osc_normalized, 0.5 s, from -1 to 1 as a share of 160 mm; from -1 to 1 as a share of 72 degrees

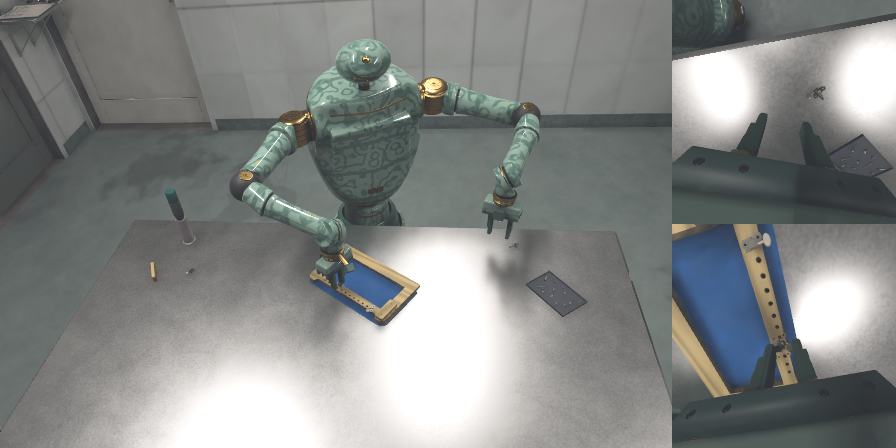R 532 -247 60, -1 0 -100, 53 -85 -1, 24. L 526 290 77, 6 -7 -100, 72 69 -1, 46. Base. Camera 1630 -417 1282, -74 13 -66, 26 96 -11

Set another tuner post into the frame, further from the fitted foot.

[0.000, 0.000, 0.000, 0.000, 0.000, 0.000, 1.00, 0.093, 0.238, -0.049, 0.019, 0.046, 0.432, 0.16, 0.000, 0.000, 0.000]
